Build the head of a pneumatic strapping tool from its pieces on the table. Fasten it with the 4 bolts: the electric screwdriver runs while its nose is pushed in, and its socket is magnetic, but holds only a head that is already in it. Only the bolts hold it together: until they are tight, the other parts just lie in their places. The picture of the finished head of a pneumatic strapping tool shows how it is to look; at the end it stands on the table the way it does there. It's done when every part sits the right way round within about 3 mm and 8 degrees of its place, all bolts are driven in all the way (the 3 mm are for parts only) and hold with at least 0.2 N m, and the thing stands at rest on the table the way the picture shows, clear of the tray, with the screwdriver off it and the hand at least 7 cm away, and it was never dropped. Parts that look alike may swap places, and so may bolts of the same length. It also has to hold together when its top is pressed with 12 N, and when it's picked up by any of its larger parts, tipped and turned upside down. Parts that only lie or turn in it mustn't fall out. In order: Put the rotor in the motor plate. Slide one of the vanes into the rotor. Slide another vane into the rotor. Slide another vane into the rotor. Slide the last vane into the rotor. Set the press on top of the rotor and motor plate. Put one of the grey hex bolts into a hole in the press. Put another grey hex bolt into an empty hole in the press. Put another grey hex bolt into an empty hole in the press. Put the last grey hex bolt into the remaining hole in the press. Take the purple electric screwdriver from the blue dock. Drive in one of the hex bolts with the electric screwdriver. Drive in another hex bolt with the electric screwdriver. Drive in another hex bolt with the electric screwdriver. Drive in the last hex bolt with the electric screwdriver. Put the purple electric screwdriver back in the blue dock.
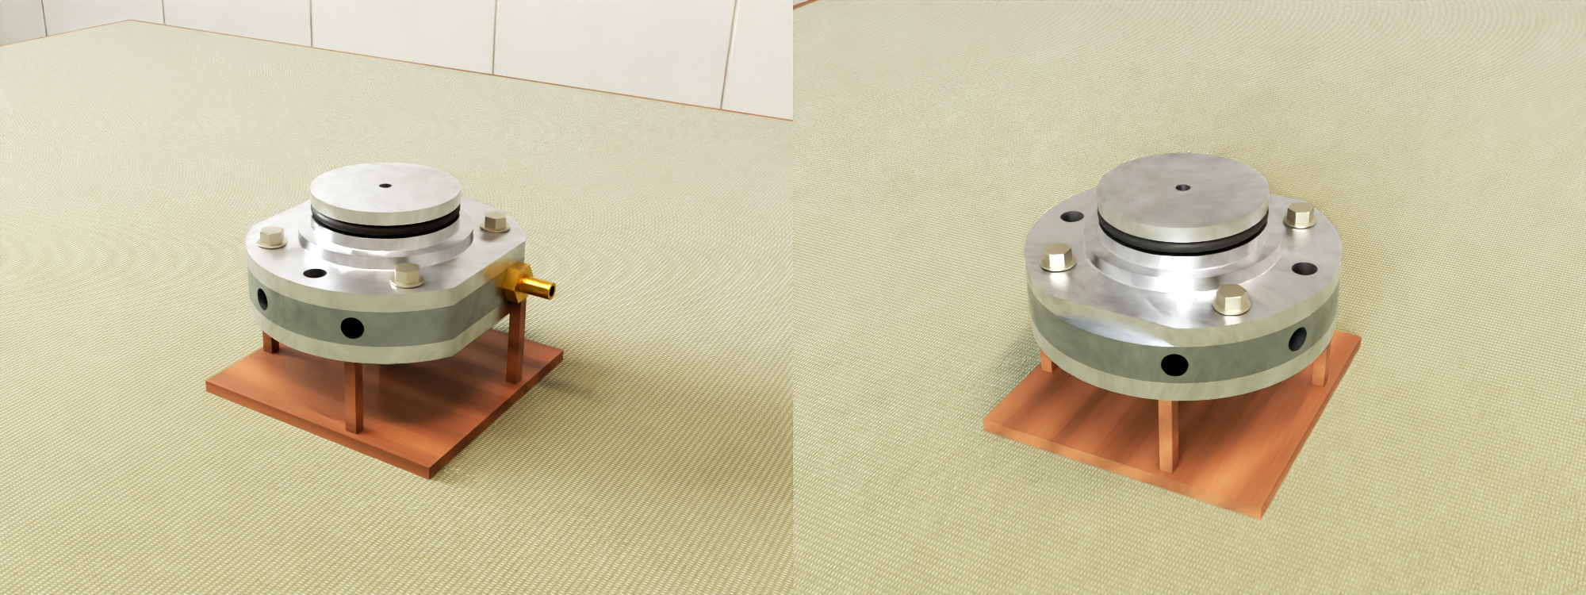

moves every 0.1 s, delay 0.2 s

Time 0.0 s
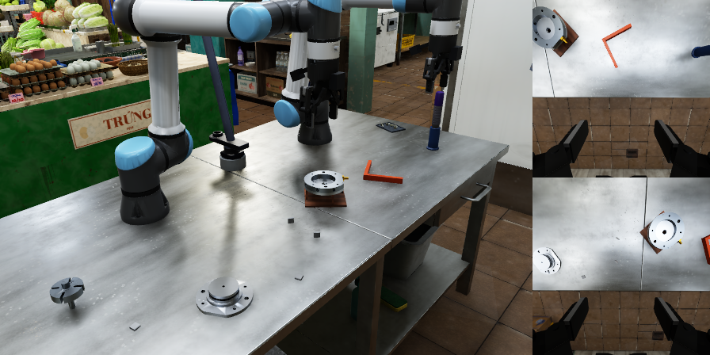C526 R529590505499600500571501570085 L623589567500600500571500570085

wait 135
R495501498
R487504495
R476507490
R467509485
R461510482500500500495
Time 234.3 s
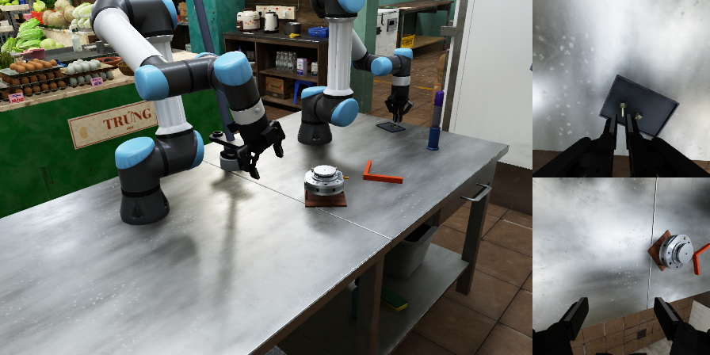C526 R494616499524594525568466565085 L641661712500600499424500566011

hold
hold
hold
hold
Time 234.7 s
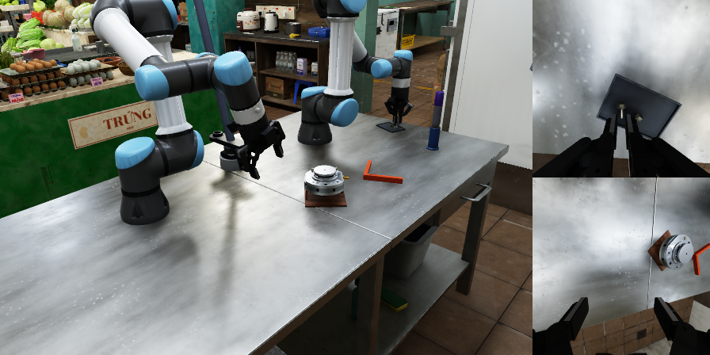C526 R494616499524594525568466565085 L641662712500600500425500566011

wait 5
L500501500
L500503499
L500505499
L501505500
L501505500
L500505500
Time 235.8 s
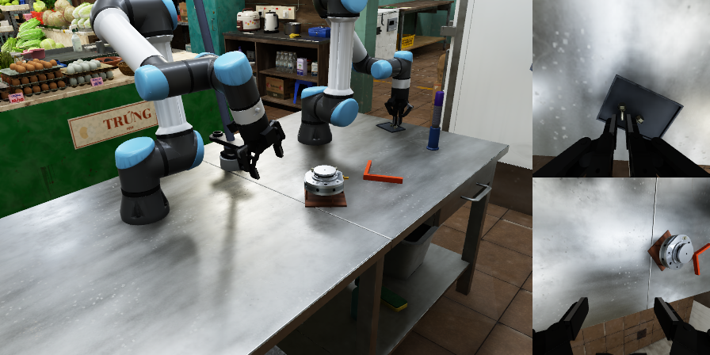C526 R494616499524594525568466565085 L641663712500600500425500566011

L500505500500499500500
L500505500
L500505500
L499505500
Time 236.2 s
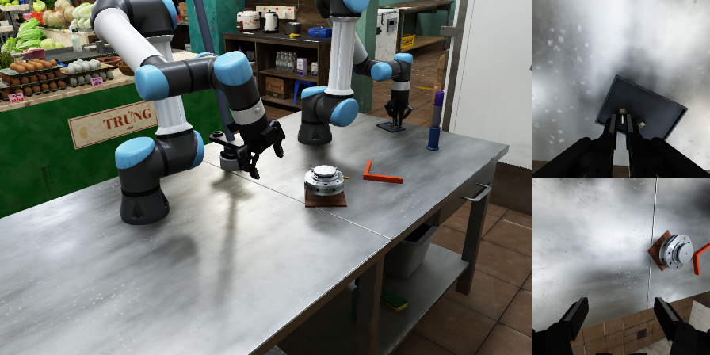C526 R494616499524594525568466565085 L641665712500600500424500565011

L500504500
L500500500
hold
hold
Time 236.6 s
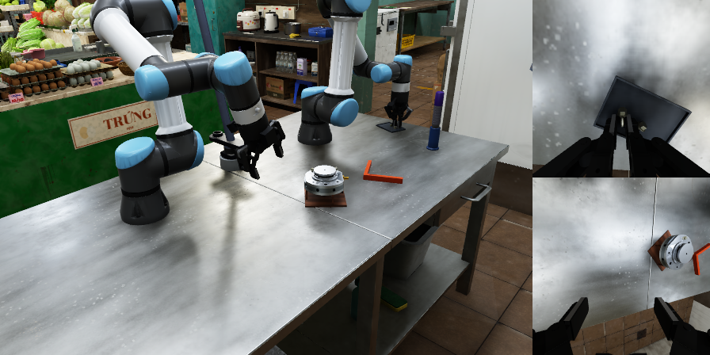C526 R494616499524594525568466565085 L641667712500600500424500565011

hold
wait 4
L500499500500500500495
hold
hold
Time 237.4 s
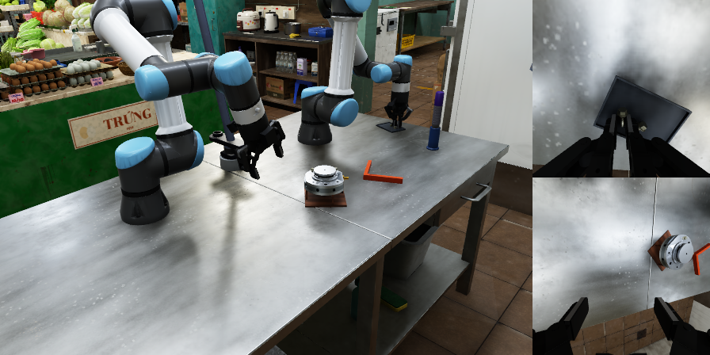C526 R494616499524594525568466565085 L641667712500600500424500565006

hold
hold
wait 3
L500496500
L499489501
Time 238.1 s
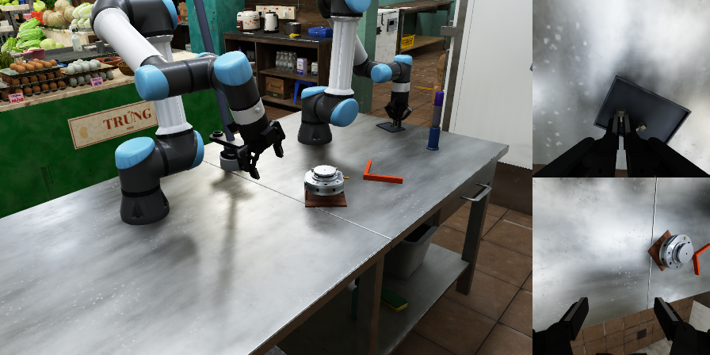C526 R494616499524594525568466565085 L641666712500600500424500565005

L498486501500493500500
L497489500500481500500
L495494499500472500500
L495497499500467500500
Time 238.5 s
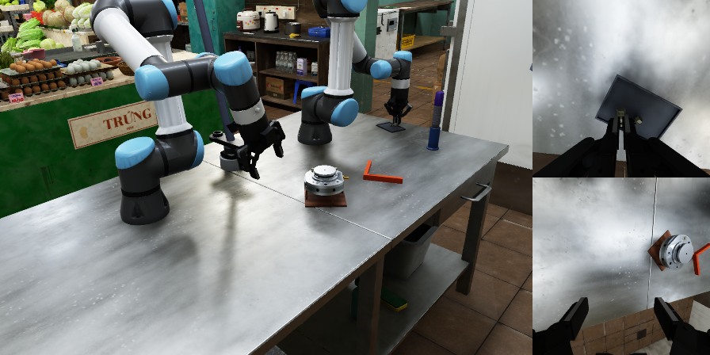C526 R494616499524594525568466565085 L640662712500600500416500554005

L494499498499464500500
L494499499499463500500
L494499499500463501500
L495499499500463501500
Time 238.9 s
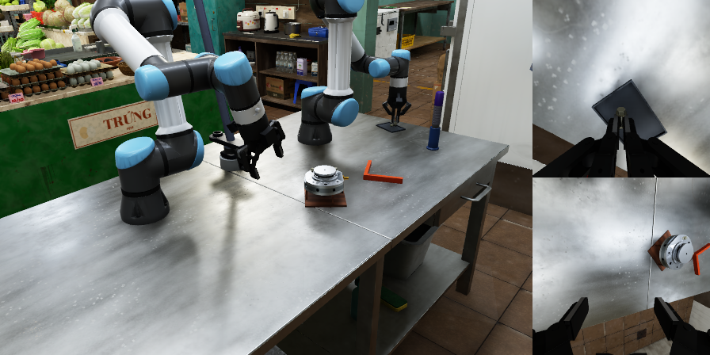C526 R494616499524594525568466565085 L638661712500600499400500505005

L494500499500463500500
L494500499500464500500
L495500499500464500500
L495499499500464500500
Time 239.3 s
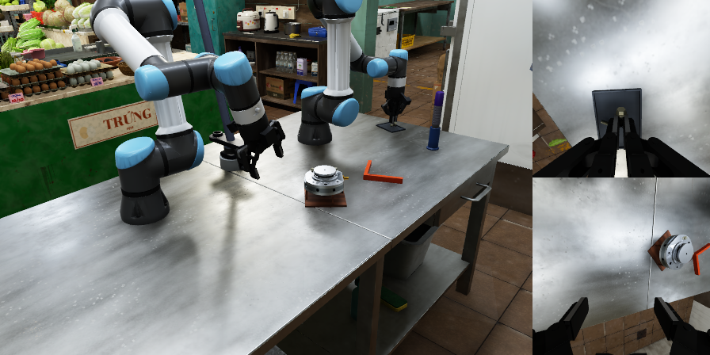C526 R494616499524594525568466565085 L635661711500600499416500446005

L495502499500468500500
L496508500500476500500
L498511500500486500500
L499511500500494500500
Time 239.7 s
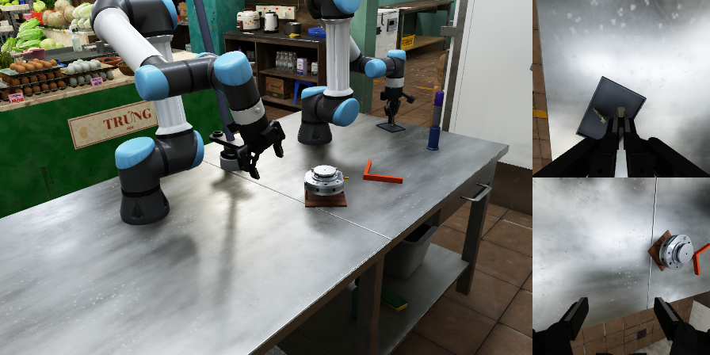C526 R494616499524594525568466565085 L633662711500600499443500418005

L500508500
L500507500
L500504500501500500500
hold
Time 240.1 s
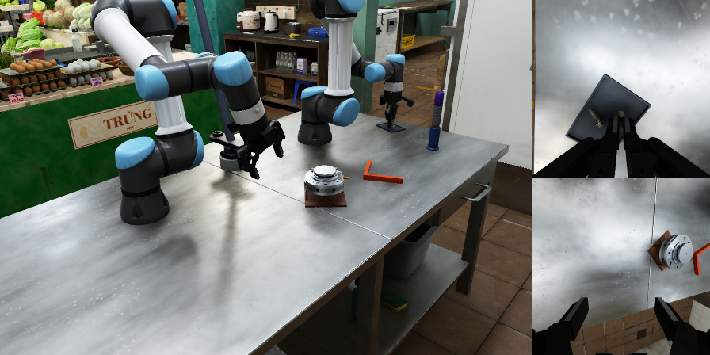C526 R494616499524594525568466565085 L633666711500600499448499415005

L500500500500500500500
hold
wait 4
L501500500500500500505
hold
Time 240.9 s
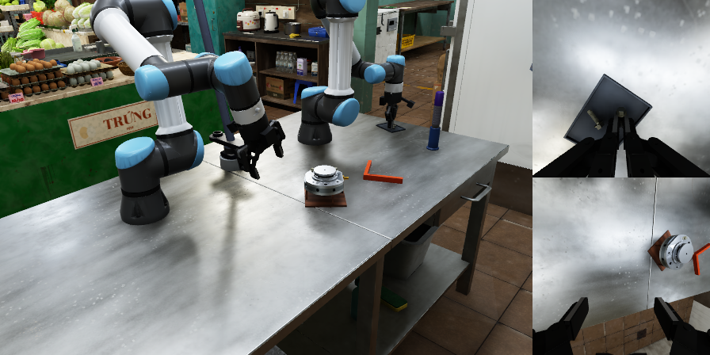C526 R494616499524594525568466565085 L633666711500600500448500415005

L500500500
hold
L500495500
L500487499
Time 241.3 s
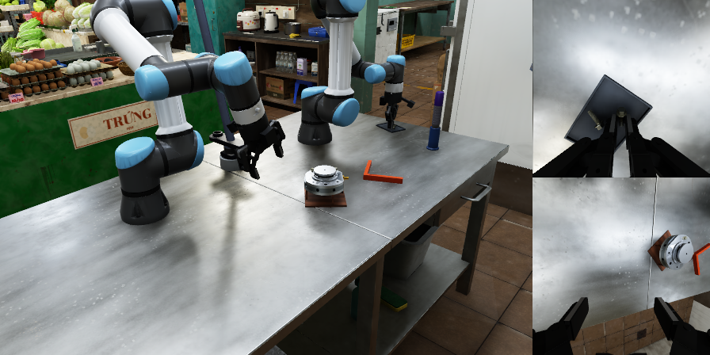C526 R494616499524594525568466565085 L633666711500600500448500415011

L501485499501508502500
L501490500502521505500
L501494500502531507505
L501495499502535508500
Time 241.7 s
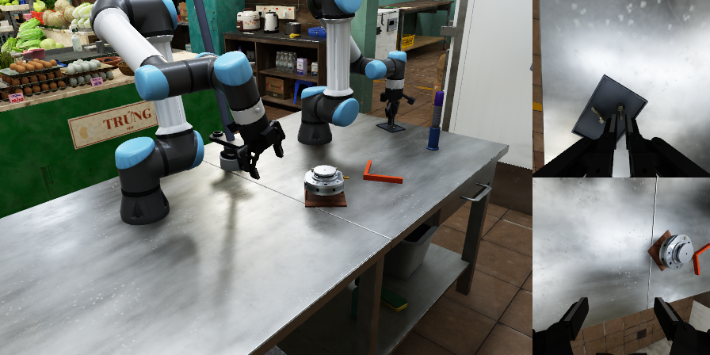C526 R494616499524594525568466565085 L633661711497600501436499423011

L502496499502536509500
L501497499501536510497
L501497499499535511500
L502497498498535511500
